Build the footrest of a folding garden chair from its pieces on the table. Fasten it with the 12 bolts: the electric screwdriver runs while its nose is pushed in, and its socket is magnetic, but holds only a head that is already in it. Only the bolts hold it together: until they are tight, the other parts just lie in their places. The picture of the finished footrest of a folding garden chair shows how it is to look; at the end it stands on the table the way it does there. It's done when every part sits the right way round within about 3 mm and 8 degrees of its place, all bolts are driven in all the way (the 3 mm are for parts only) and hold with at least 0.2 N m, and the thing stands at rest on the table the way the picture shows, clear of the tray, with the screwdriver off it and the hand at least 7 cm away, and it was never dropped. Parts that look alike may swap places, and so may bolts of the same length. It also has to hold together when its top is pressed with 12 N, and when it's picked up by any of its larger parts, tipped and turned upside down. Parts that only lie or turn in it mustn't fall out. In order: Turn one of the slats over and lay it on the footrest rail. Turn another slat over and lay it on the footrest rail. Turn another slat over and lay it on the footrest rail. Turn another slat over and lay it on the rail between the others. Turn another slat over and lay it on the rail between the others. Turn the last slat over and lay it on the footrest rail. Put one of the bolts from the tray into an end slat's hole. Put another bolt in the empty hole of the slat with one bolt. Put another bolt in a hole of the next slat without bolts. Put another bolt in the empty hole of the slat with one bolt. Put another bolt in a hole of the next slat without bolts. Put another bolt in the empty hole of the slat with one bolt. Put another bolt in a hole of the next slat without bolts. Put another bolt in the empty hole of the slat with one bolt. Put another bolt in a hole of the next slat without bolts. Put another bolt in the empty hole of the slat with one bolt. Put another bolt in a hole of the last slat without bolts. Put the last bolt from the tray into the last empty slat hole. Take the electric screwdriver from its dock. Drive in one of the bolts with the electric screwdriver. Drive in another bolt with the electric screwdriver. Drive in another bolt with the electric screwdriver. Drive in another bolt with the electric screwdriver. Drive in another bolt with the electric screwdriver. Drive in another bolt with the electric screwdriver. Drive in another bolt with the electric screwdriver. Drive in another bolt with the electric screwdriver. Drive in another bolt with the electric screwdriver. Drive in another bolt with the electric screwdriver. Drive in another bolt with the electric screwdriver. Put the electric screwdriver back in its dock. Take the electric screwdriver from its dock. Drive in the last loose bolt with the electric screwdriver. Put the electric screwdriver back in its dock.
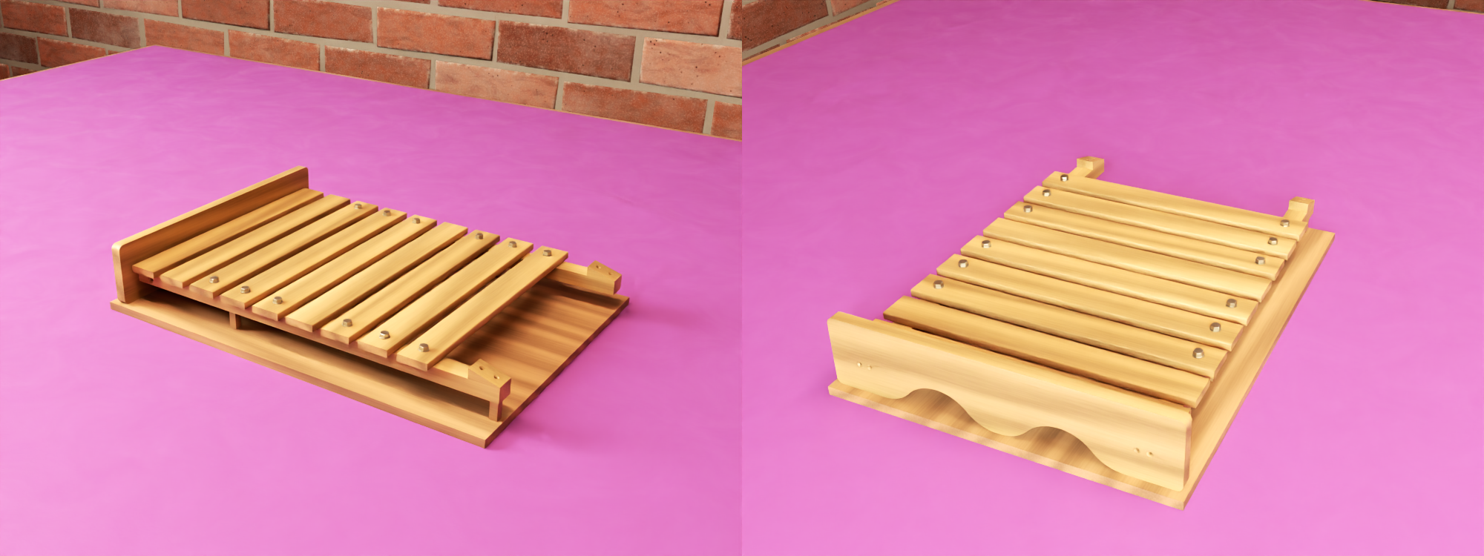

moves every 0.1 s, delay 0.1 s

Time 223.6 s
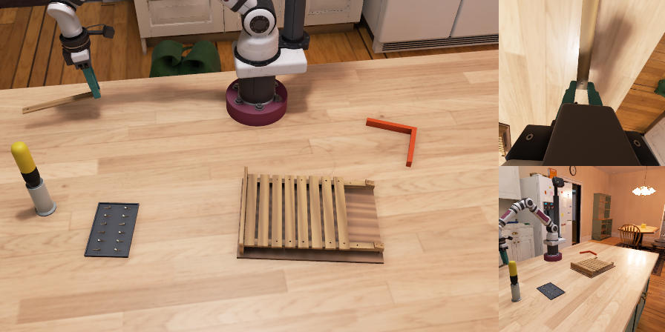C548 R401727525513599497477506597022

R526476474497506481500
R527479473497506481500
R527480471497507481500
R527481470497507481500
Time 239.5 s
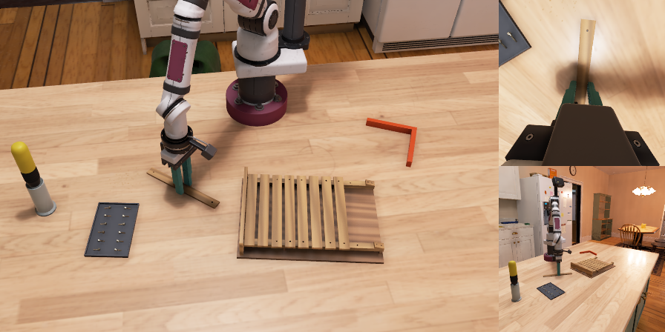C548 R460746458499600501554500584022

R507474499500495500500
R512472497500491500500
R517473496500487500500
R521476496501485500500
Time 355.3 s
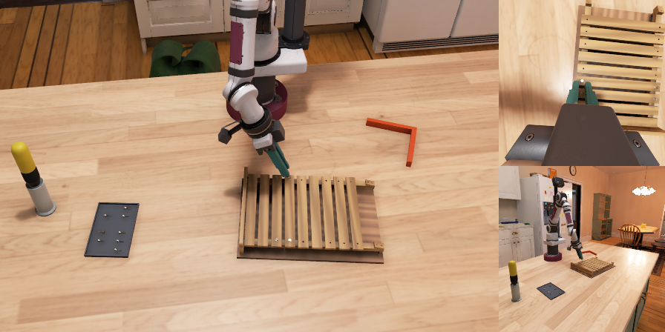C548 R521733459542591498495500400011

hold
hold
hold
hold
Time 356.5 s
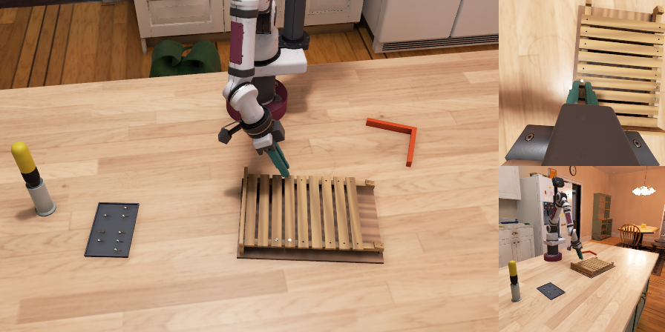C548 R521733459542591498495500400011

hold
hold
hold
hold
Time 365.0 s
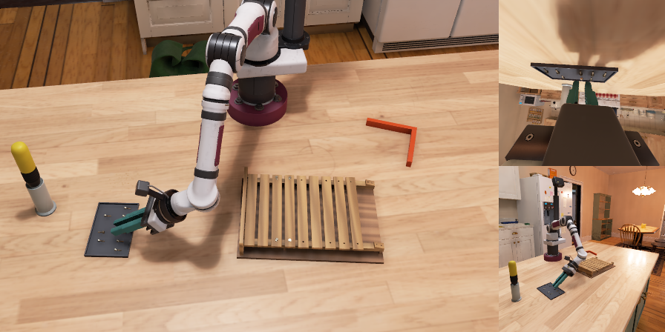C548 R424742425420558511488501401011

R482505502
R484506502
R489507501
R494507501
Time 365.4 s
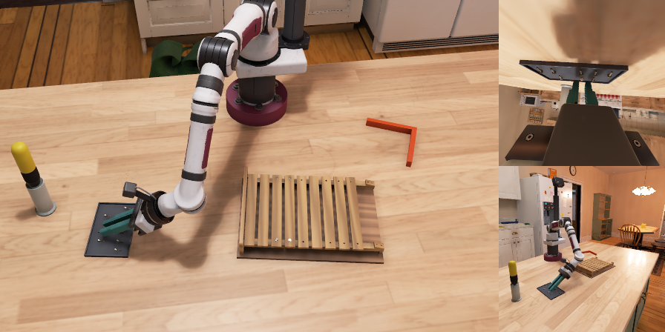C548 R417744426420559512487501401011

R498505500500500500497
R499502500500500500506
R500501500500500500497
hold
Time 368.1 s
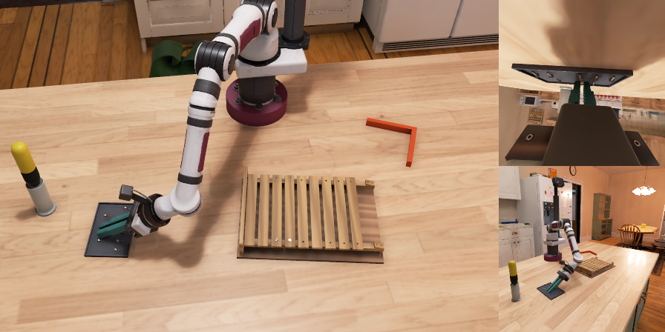C548 R415746426420558512487501401006

R501490500
R505482499500500498500
R510477499500500496500
R519477497499500493500
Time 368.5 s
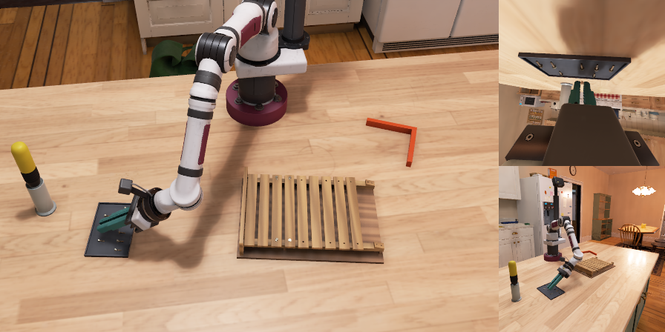C548 R417740426421560511487501401006

R528481496499499490500
R537487495499499486500
R544491495499500483500
R547494495499500481500
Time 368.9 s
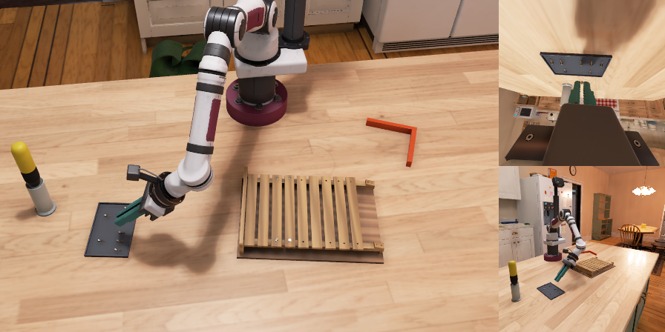C548 R430733424432573509488501401006

R549496494499499480500
R550497494499499480500
R550497494499500480500
R551498495499500480500
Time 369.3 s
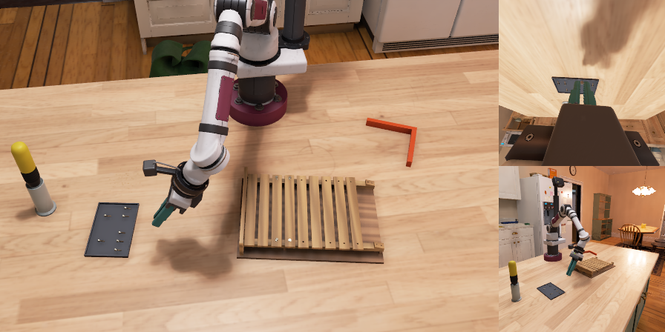C548 R452731422454589506490502400006

R551498495498499480500
R550497496498499480500
R550496496499499480500
R550495496499499480500
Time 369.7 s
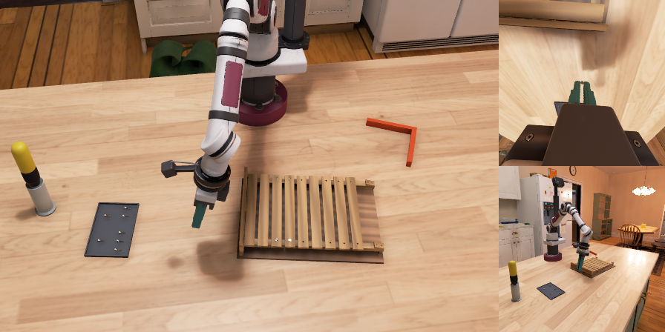C548 R473730420480598503492501400006

R550494495498499480500
R550493495498499479500
R549493495499499479500
R549494494499499480500
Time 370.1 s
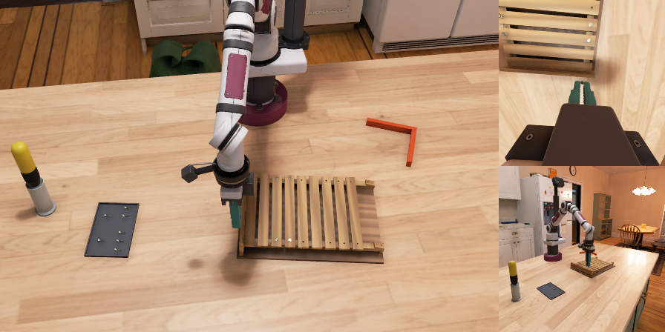C548 R495727417509600500494501400006

R550495495498499480500
R548497495498500482500
R545502495499500485500
R537509496499499489500
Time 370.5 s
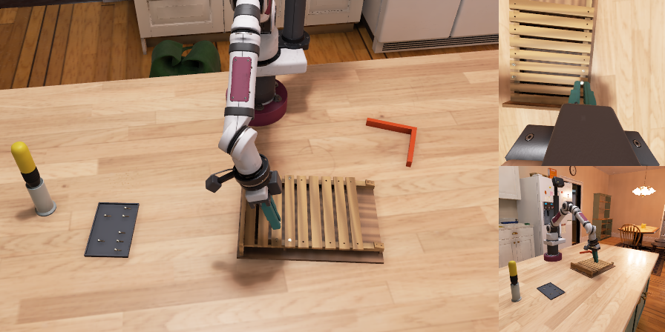C548 R516726415534594498495500400006

R527514497499500492500
R517517499
R509518500500500498500
R504514500
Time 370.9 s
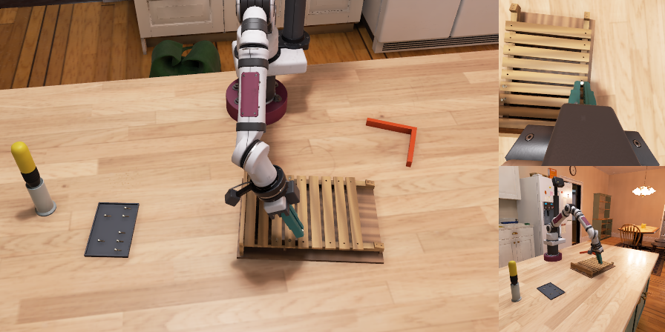C548 R526732414542591498495500400006

R501508499
R500504500
hold
R500500500
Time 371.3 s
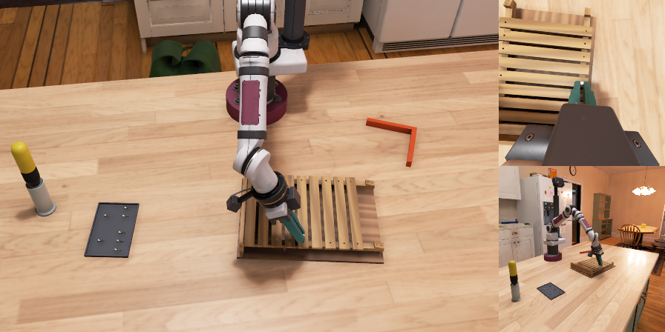C548 R527735414543590498495500400006

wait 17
R500501500
R501504500
R501505500
R500504500
hold
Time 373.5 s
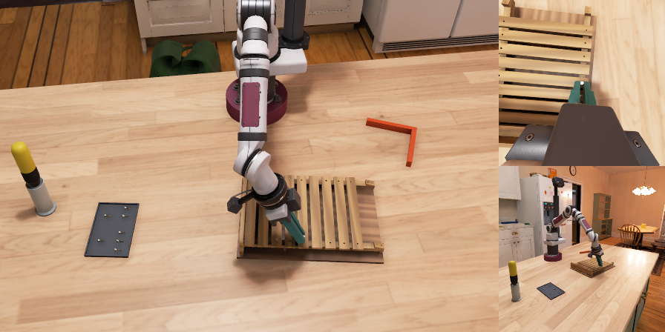C548 R527736414543590498495500400006

R500501500
hold
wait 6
R500502500
R500504500
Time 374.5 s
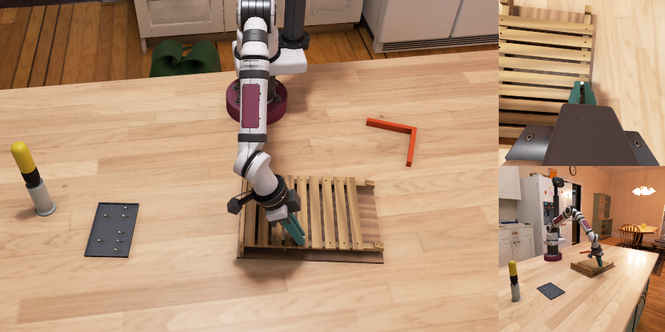C548 R527737414543590498495500400006

hold
hold
hold
hold
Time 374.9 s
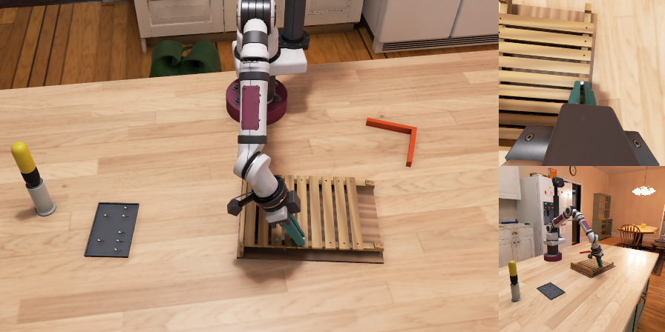C548 R527738414543590498495500400006

hold
hold
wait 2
R500500500500500500505
hold
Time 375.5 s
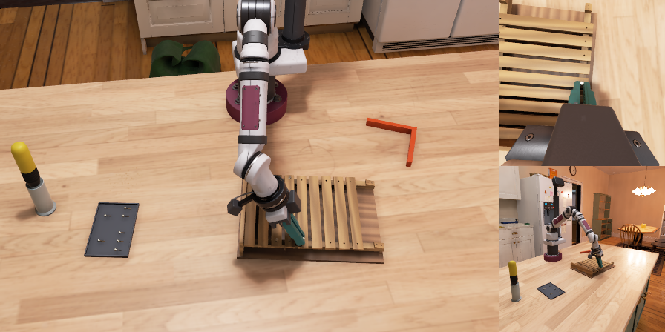C548 R527738414543590498495500400006

hold
hold
R500499500
R500498500
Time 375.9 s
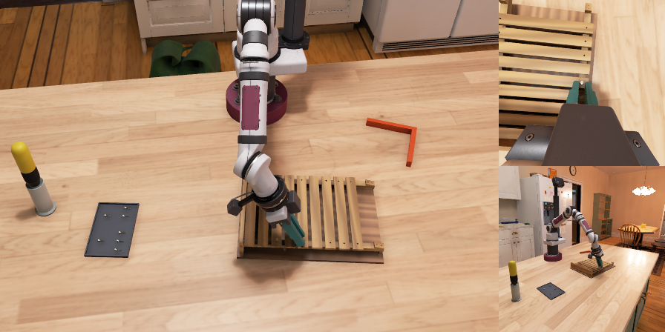C548 R527738414543590498495500400011

R500495500
R499492500
R498490500
R498490500
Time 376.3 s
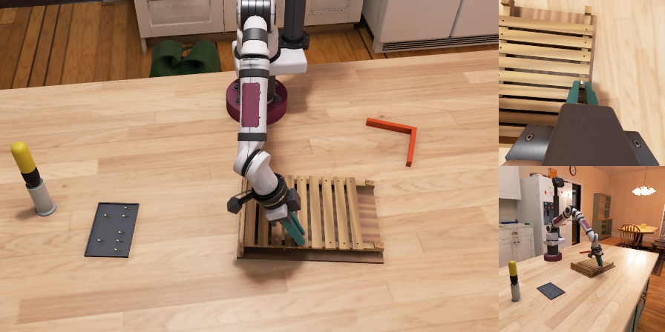C548 R527736414543590498495500400011

R499492500
R499496500
hold
hold
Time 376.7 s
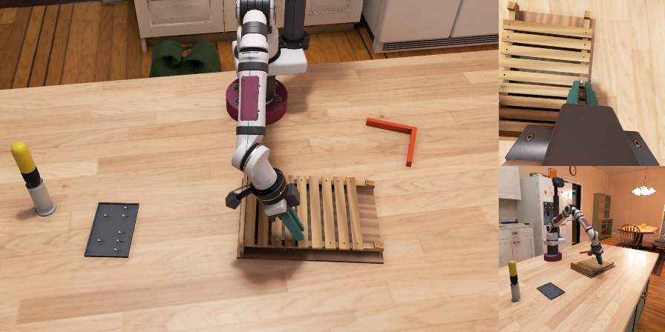C548 R526733414543590498495500400011

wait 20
R496499500500501500500
R492498501500502500500
R485496502501505500500
R479494502502508500500
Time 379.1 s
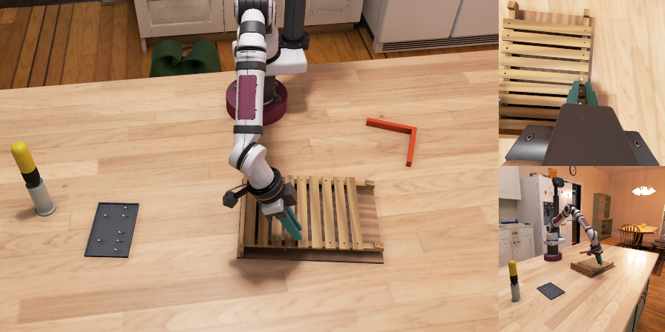C548 R525732414543590497494500400011

R477493501503512500500
R478494501504515500500
R479495501504517500500
R480496501504518501500
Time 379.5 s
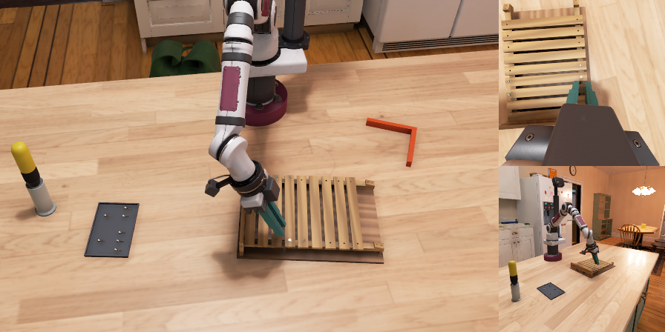C548 R515730415542590493476504403011

R481496501505518501500
R480497501505518500500
R480497501504518500500
R481497501504519500500
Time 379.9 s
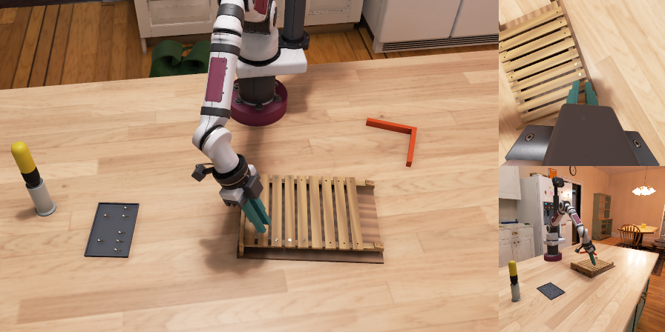C548 R506728415540591488451510414011

R481497501504519500500
R480497501504518501500
R480498502505518501500
R481498502505518500500
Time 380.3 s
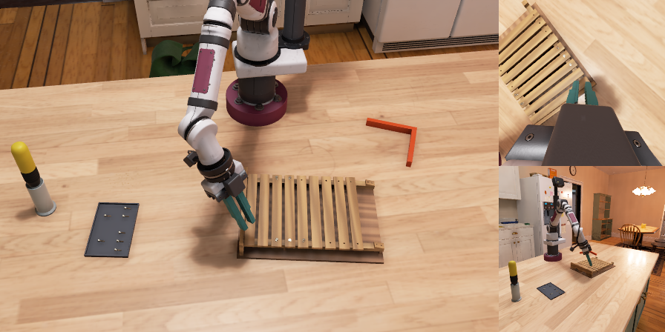C548 R497726416535592482428514432011

R481498502504518500500
R480498502504518501500
R479497501504518501500
R480498501504518500500
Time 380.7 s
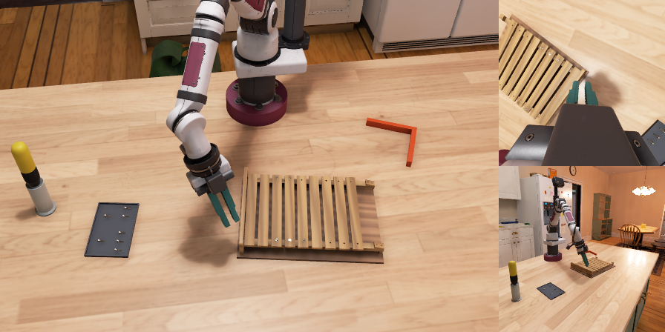C548 R489726417530593479412518455011

R481499501504519500500
R481499502504519501500
R480499503504518501500
R479499503504518500500
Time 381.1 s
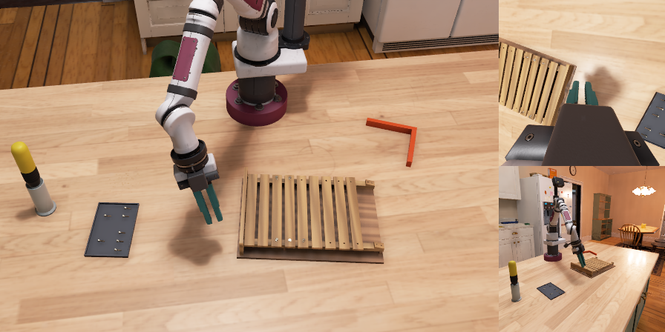C548 R480725417524594477404520483011

R479498502504518500500
R480499502504518500500
R480499502505518500500
R480499502505519501500
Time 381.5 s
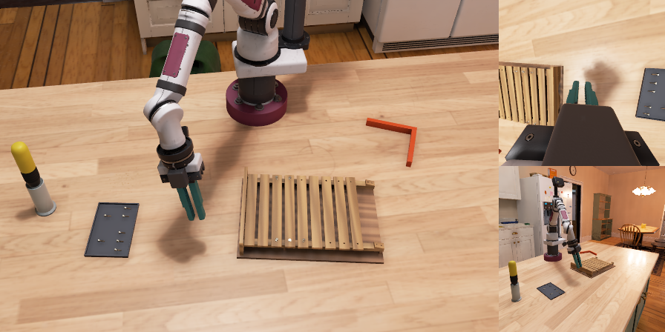C548 R471724419518596477403521511011

R479500502504519501500
R478500503504518500500
R479500503504518500500
R480500503504518501500
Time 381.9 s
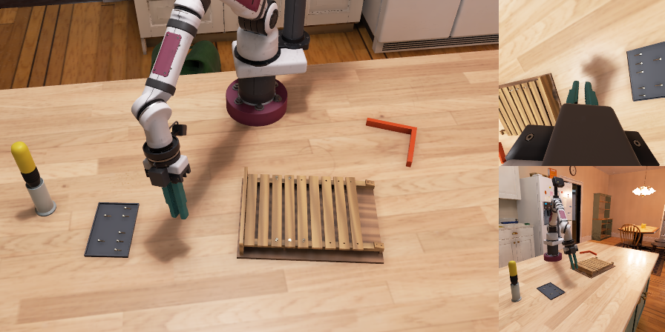C548 R462724420512597479410519539011

R480500502504518501500
R480500503504519500500
R480500503504519500500
R480501503504518501500
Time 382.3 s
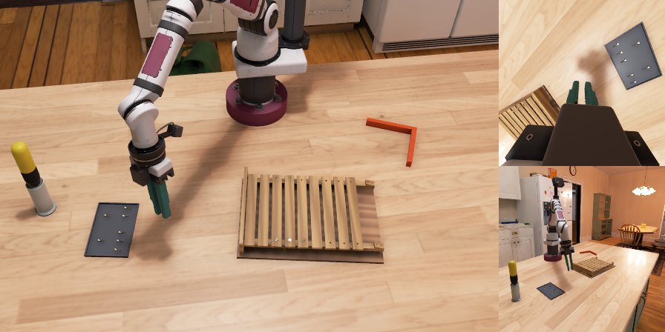C548 R453724421506598483425516564011

R481502503504518501500
R481502503504518500500
R480503502504518500500
R480504502504518501500
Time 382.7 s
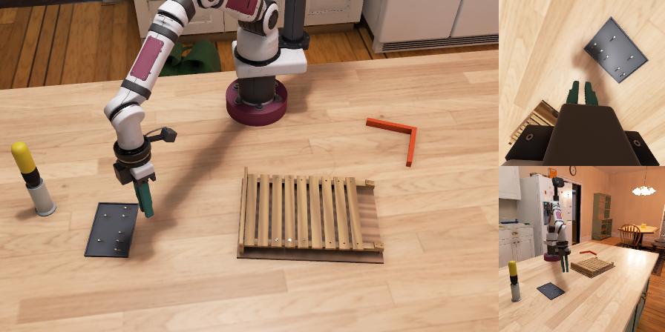C548 R444725423502599488446511583011

R481504503504518501500
R481504503504519501500
R481507503504518501500
R481509503503516500500
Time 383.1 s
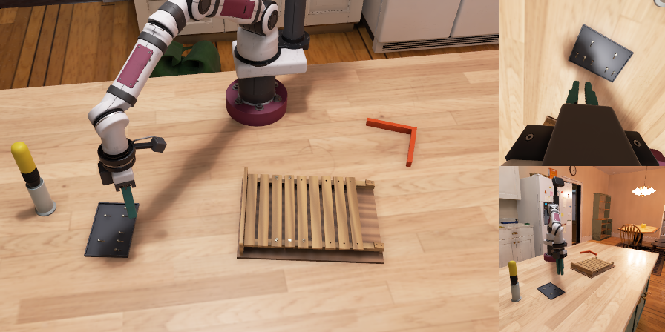C548 R436726424500600494471505596011

R481512504503514500500
R482516504502512501500
R486519502501508501500
R491519500501504501500
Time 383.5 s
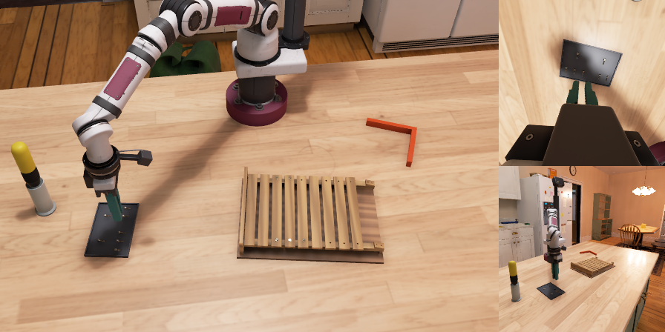C548 R428732426499600499493501600011

R495514500
R498509500
R499505500
hold
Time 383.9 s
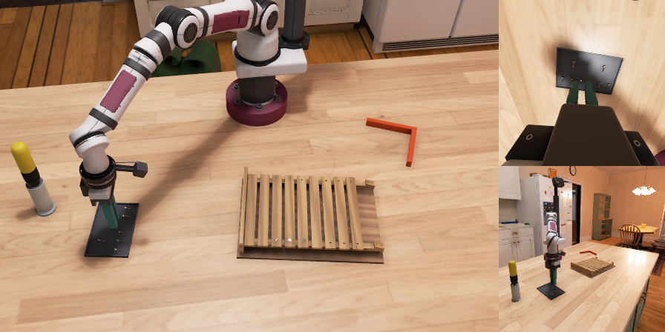C548 R425738426498600500497499600011

hold
hold
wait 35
R501503500500501500500
R501507500
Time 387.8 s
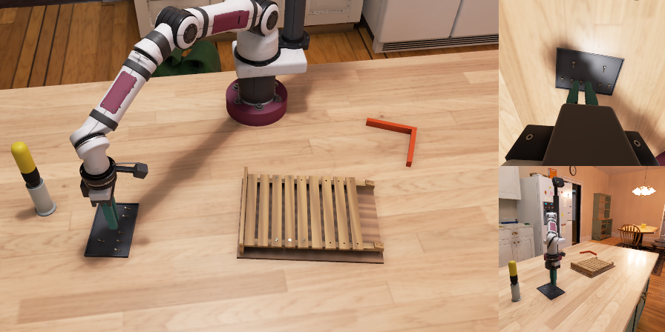C548 R425739426498600500497500600011

R502512500500501499500
R502516500
R502515500
R501512500
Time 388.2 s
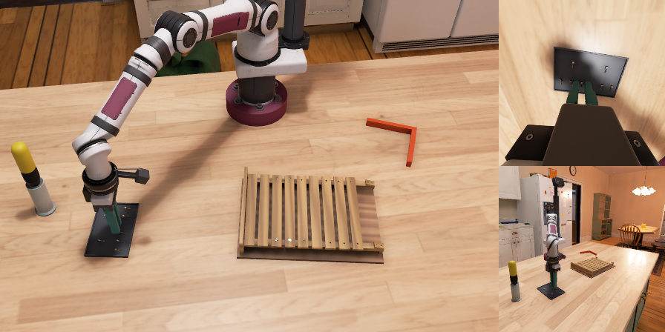C548 R425744426499600500498500600011

R501509500
R500506500500500500497
R500503500500500500506
R500500500500500500506
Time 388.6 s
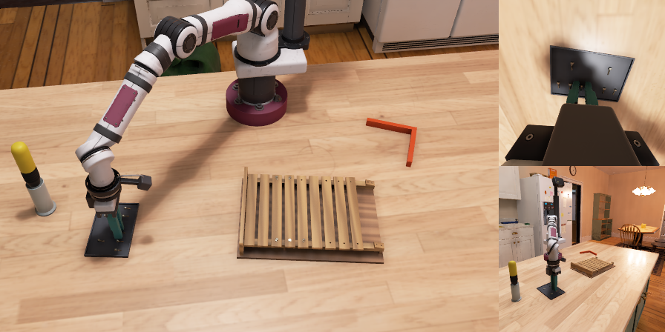C548 R426748426499600500498500600008

R500500500500500500506
hold
hold
hold
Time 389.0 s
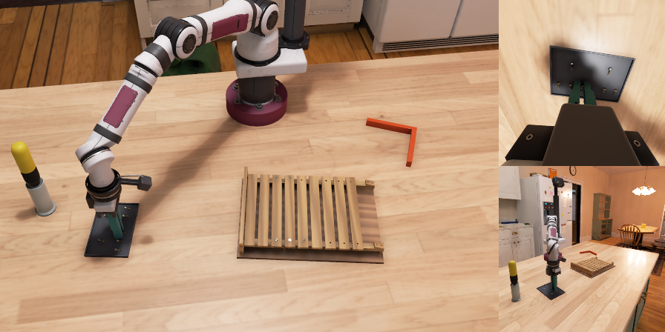C548 R426748426499600500498500600006

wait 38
R500499500
R500496500
R500493500500501500500
R500494500500503500500
R500497500500506500500
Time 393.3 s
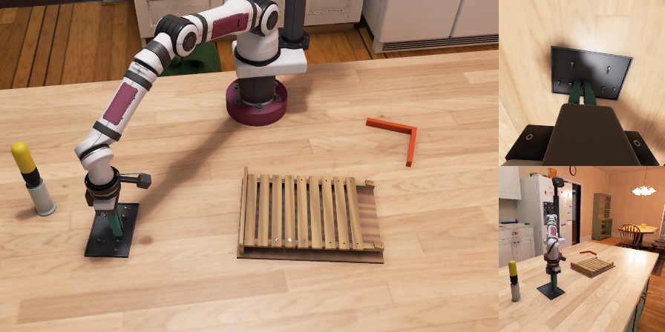C548 R426746426499600500499500600006

R500498500500510500500
R500499501500513500500
R501499501500515500500
R501499501500517500500
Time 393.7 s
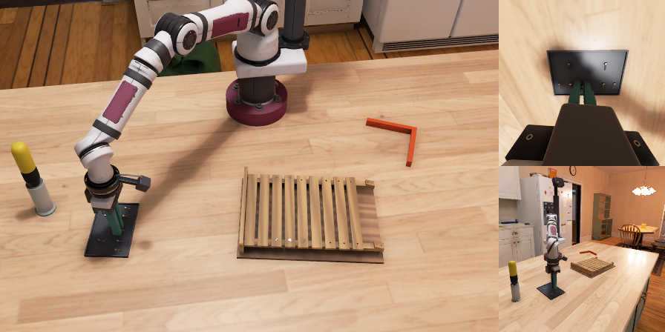C548 R426745427499600500516500599006

R501500501500517500500
R501500501500517500500
R502500501500517500500
R502500501500517500500
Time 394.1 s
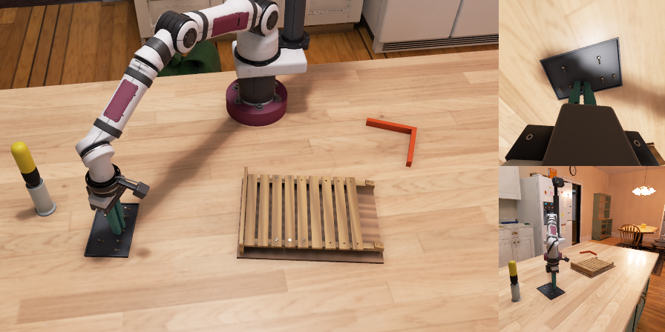C548 R426745427499600501541500591006

R502500501500516500500
R501500501500515500500
R501500501500513500500
R501501501500510500500
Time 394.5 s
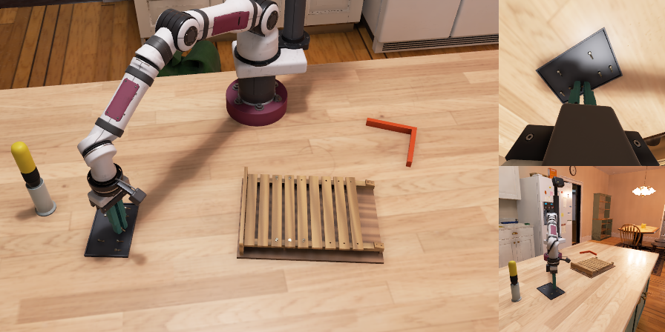C548 R427745427499600501561500579006

R500502500500508500500
R500502500500506500500
R500504500
R500506500
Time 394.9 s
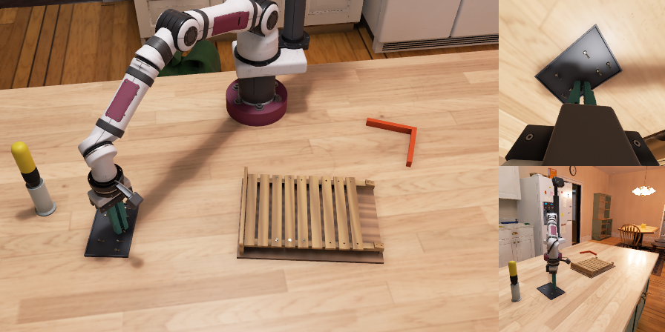C548 R427746428499600501570500572006

R500505500
R500503500500500500514
R500501500500500500505
hold
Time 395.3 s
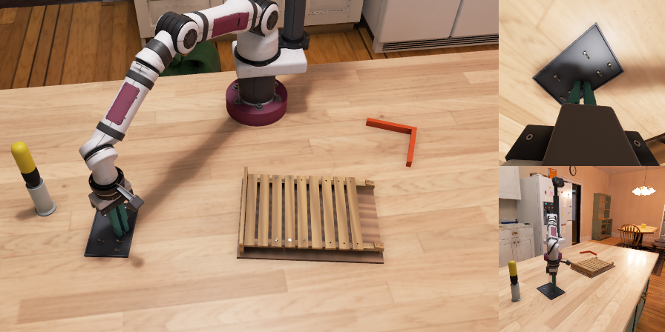C548 R427748428499600501570500572006

hold
hold
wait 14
R500498500
R500494500
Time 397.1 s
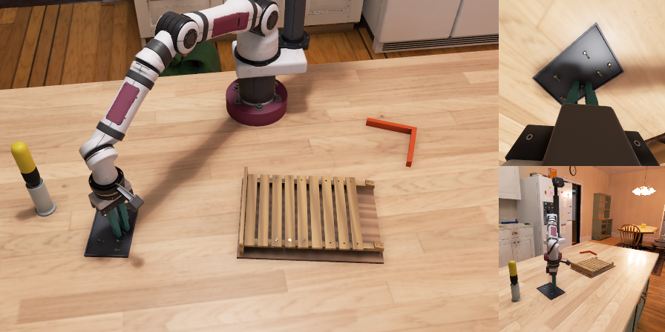C548 R427748428499600501570500572011

R500491500498500498500
R501490500495500495500
R500490501492500492500
R499491502490500489500
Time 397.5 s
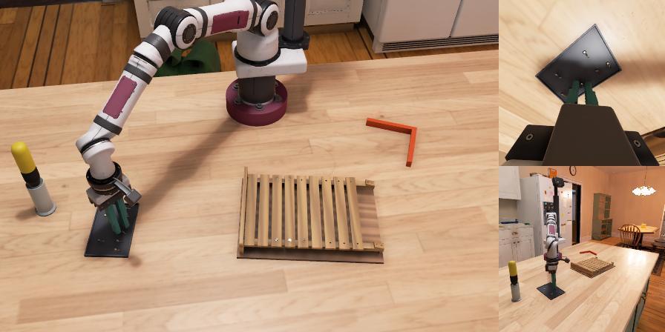C548 R428744427503600497570500572011

R497493503489500488500
R495494504488500487500
R494495505487500486500
R494495506487500486500
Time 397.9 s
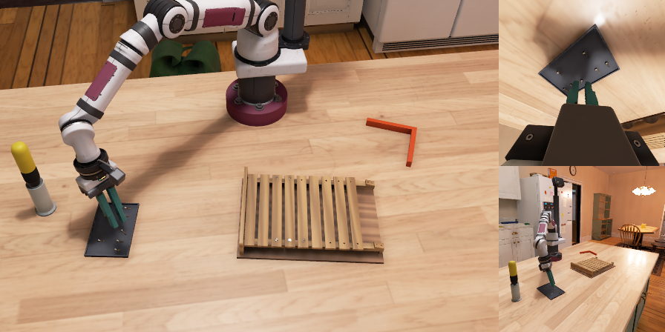C548 R426741429520596481570500572011

R494495506487500487500
R494496505487500487500
R495497505489500488500
R496497504490500490500
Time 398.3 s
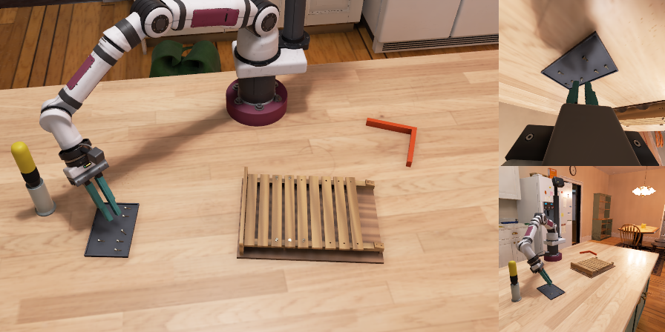C548 R424739431538585463570500572011

R497499502492500492500
R499503501494500494500
R500505500496500496500
R500506500498500497500
